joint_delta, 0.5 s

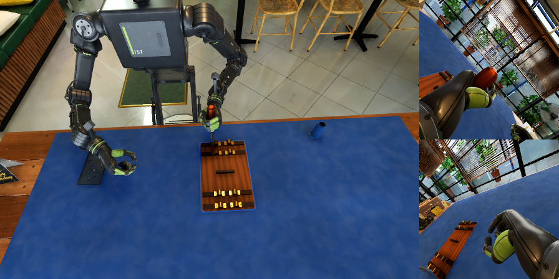R joints 22 29 -26 99 74 -44 35, 510 -49 125, -7 91 -42, 100 8 0, 2, tips 17 34 107, 18 59 108, 7 43 75, -10 40 66, -21 39 60. L joints -26 32 -5 134 -37 -13 148, 408 185 205, 64 -77 3, -77 -64 -10, 0, tips 35 -63 103, 20 -37 69, 6 -36 69, -9 -32 65, -22 -30 62. Torso joints 391. Base. Camera 860 225 824, -53 0 -85, 4 100 -2

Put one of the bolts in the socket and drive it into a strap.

R500500500500500500500499t500501500i500500500m500500500r500500500l500500500 L501489500485495514495500t499498499i501490488m500490489r499488488l499490484 B500500500
